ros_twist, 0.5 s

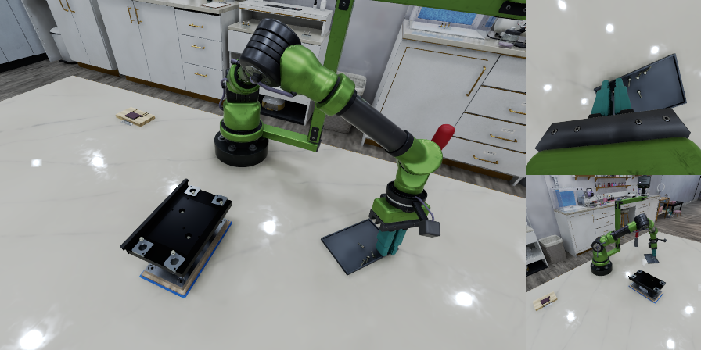R 201 451 23, 17 12 -98, 55 -83 -1, 11. Camera 607 294 500, -70 -25 -67, -38 92 6

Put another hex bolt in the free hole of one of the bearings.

twist: {linear: {x: 0.001, y: 0.001, z: -0.007}, angular: {x: -0.01, y: -0.01, z: 0.00}}
gripper: {position: 0.000}
